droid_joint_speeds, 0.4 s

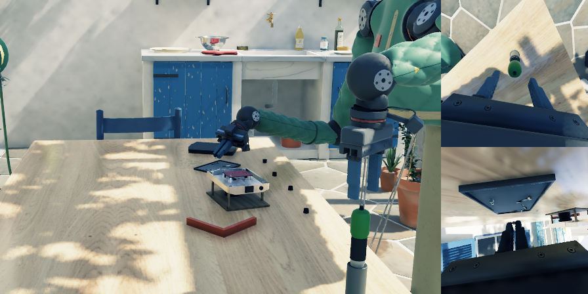R joints 1 30 -19 119 47 -48 155, 670 -136 51, 61 62 -50, -75 66 -10, 6. L joints 34 99 -50 87 98 -76 -60, 533 905 246, 0 0 -100, 77 63 0, 60. Torso joints 727. Camera 952 1983 593, -13 -96 -24, -99 13 2

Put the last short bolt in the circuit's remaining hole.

[0.20, 0.04, -0.25, 0.12, -0.32, -0.28, -0.19, 1.00, 0.00, 0.00, 0.00, 0.00, 0.00, 0.00, 0.00, 0.46, 0.000]
